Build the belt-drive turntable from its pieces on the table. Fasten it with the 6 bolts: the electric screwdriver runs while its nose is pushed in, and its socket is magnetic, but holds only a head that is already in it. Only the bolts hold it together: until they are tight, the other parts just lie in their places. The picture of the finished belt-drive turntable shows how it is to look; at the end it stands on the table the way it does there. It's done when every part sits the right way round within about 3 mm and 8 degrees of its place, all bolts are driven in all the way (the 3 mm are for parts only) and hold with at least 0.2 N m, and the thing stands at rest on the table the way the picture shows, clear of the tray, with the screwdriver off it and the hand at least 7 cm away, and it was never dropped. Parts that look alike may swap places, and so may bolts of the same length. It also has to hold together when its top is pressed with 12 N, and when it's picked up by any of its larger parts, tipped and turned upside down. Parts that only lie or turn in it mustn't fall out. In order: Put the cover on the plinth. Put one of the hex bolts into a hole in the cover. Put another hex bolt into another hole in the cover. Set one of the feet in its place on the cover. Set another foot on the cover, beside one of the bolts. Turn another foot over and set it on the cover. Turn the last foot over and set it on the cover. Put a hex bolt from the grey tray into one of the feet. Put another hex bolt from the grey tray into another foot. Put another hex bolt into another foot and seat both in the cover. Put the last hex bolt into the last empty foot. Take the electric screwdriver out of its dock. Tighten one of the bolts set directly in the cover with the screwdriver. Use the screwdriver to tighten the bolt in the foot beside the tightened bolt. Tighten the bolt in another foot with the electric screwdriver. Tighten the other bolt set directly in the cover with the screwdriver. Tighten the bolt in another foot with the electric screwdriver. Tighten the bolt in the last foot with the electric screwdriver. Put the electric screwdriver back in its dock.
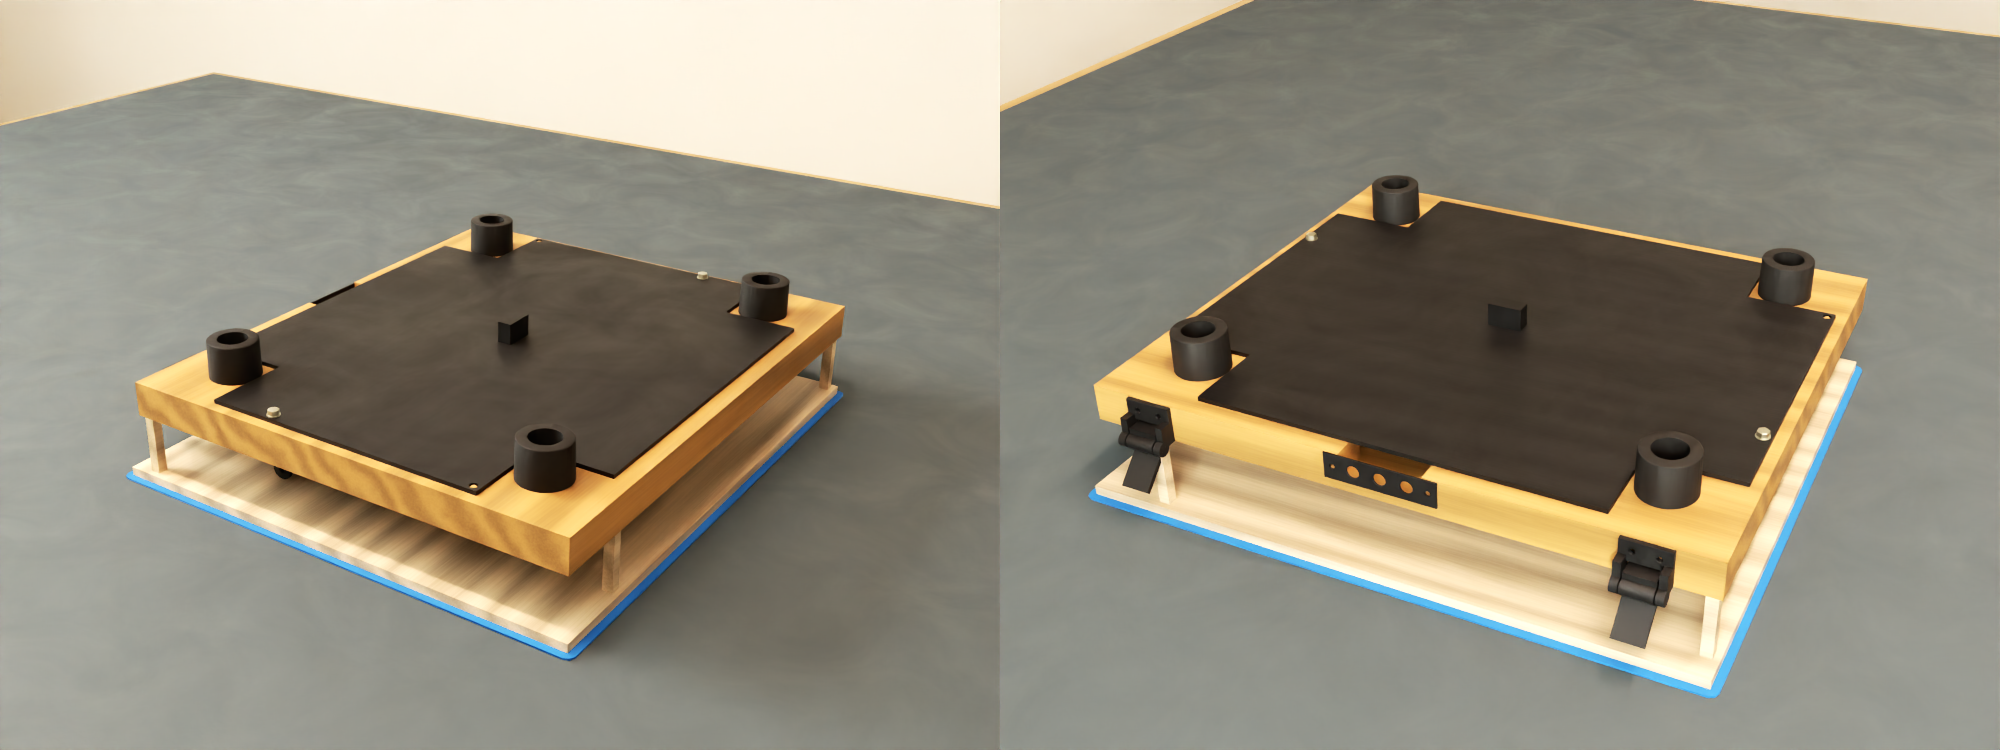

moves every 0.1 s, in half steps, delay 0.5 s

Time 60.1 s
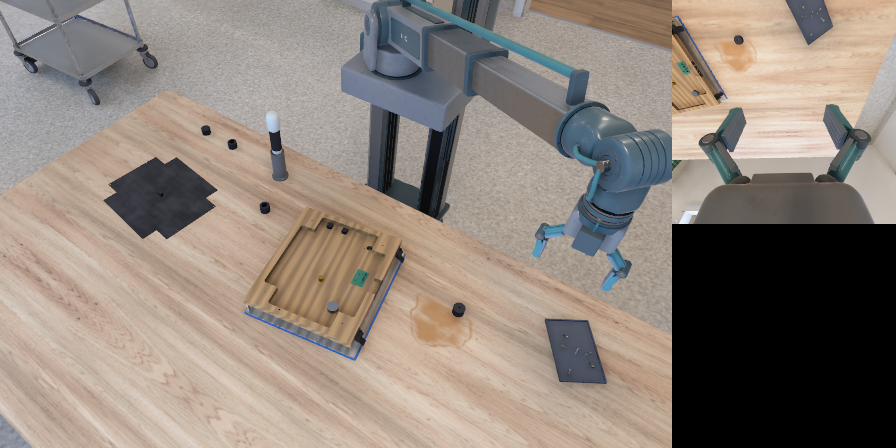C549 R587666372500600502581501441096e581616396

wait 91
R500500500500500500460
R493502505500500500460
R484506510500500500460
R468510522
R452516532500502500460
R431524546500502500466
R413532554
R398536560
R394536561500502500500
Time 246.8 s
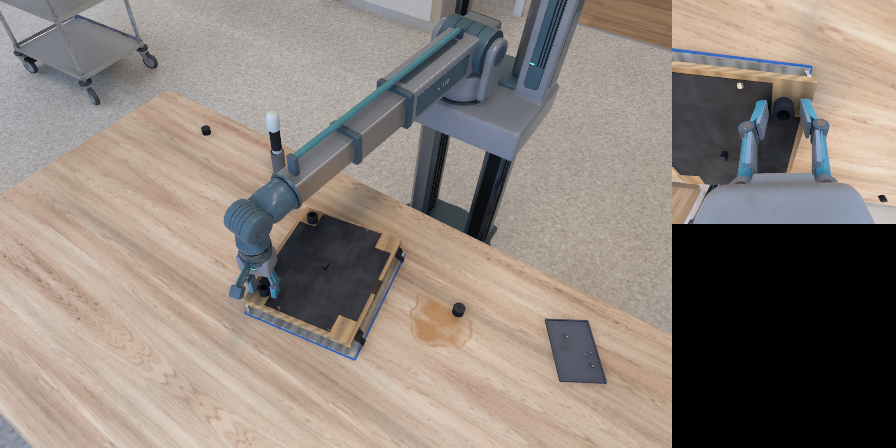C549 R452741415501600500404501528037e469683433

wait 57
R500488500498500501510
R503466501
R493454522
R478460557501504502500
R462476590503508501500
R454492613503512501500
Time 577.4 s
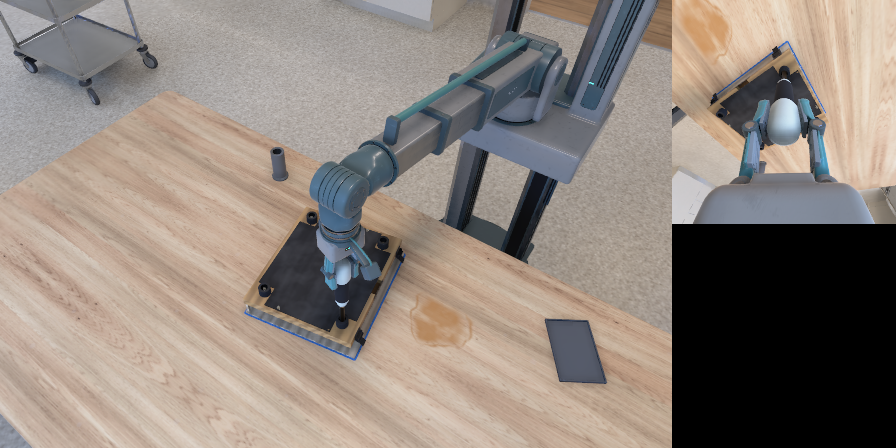C549 R495699394502600499417501444035e511646413

R406478528
R395488532
R390494538
R395500538
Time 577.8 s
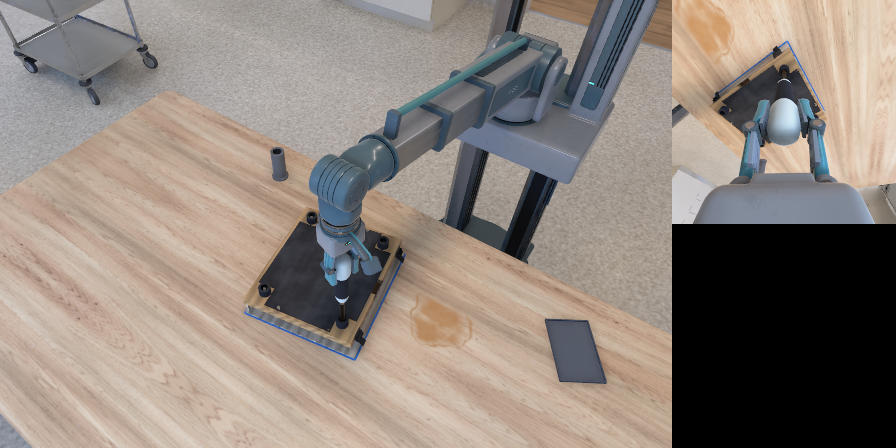C549 R495695394502600499417501444035e511642413

R403504533
R421510522
R442512515
R465512510
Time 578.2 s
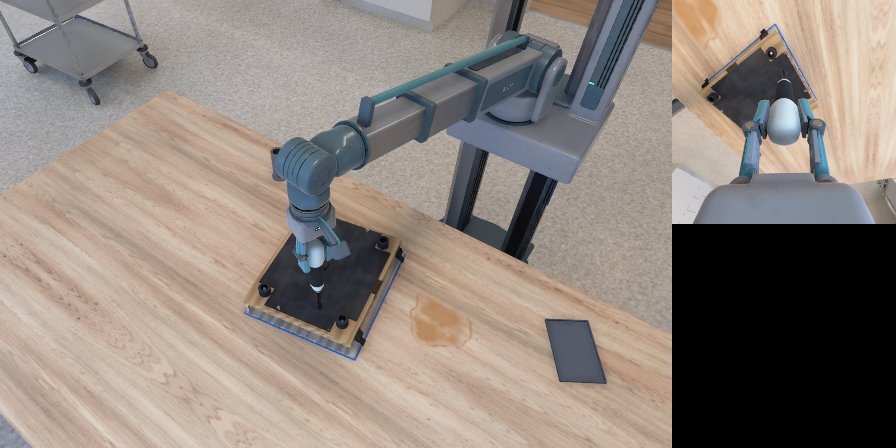C549 R481690398502600499417502444035e498638416

hold
hold
hold
hold
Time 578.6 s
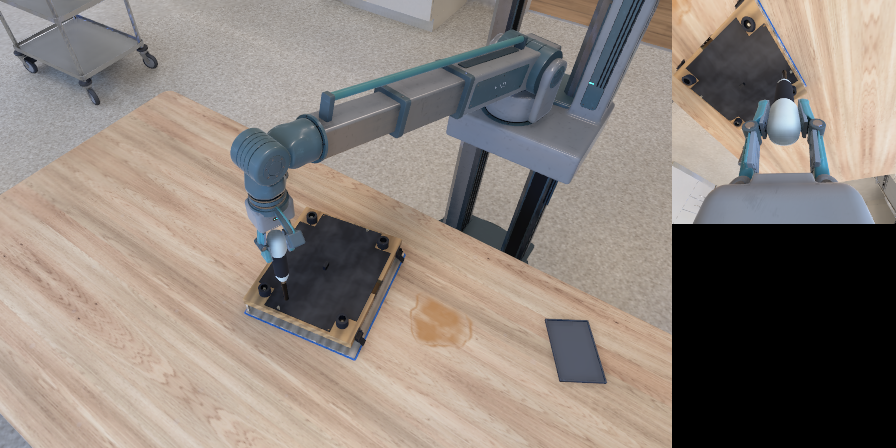C549 R464691404502600499417502444035e482639420

hold
hold
hold
hold
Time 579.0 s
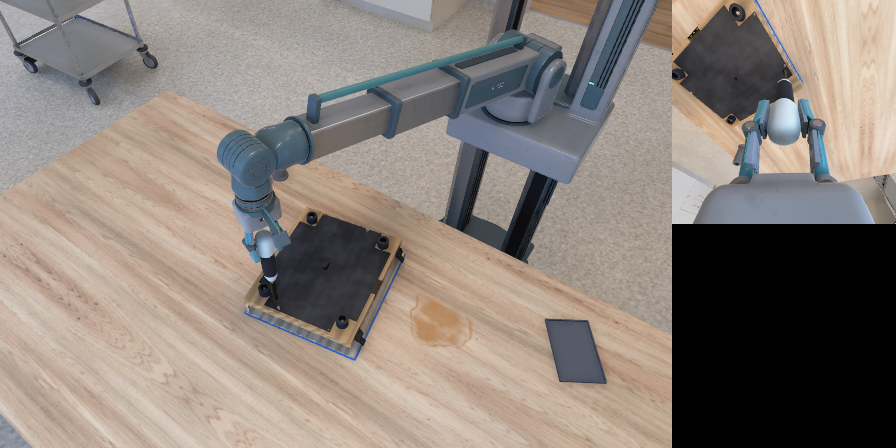C549 R459693405502600499417501444035e478640421

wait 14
R501500497
R502504495
R505508492
R505508492
R505508492
R504508492
R504508492
R502508495
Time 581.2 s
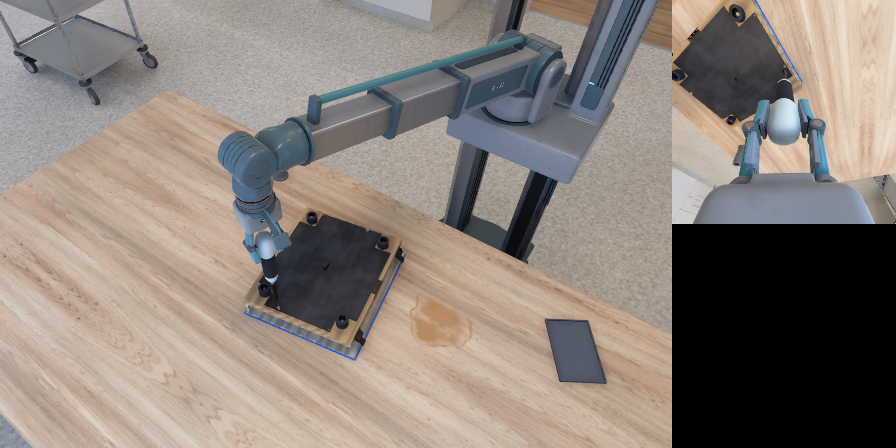C549 R460693404502600499417501444035e479641421

R500508500
R499506503
R497506503
R499504503
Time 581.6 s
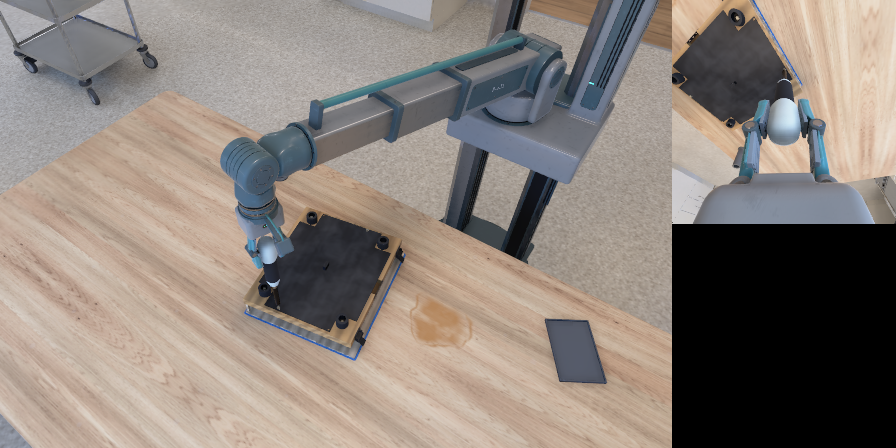C549 R460695403502600499417501444035e479642419

R500504500
R500502500
R502502499
R500502500
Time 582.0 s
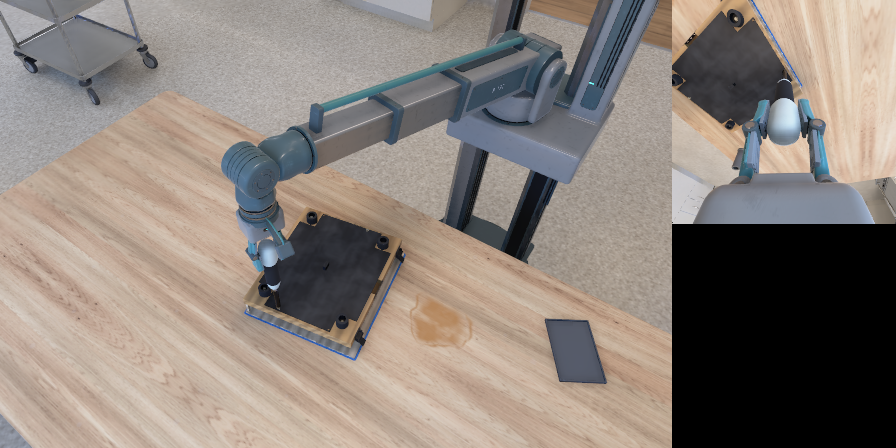C549 R460697403502600499417501444035e480644419

R500502500
R501502502
R503502501
hold
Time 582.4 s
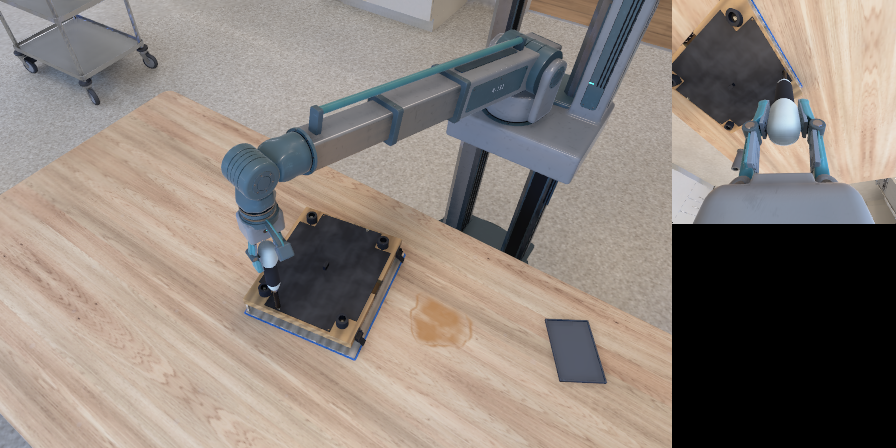C549 R460698403502600499417501444035e479645419

R500498500
hold
hold
hold
